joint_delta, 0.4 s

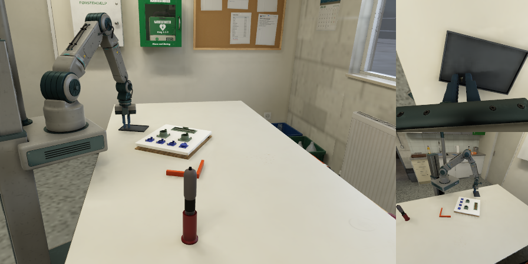R joints -38 49 -3 109 6 22 -30, 449 276 25, 0 0 -100, 87 -50 0, 12. Torso joints 546. Base. Camera -253 -1186 569, 60 72 -34, 77 -64 2

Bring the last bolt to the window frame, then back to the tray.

R502511502497499491498500
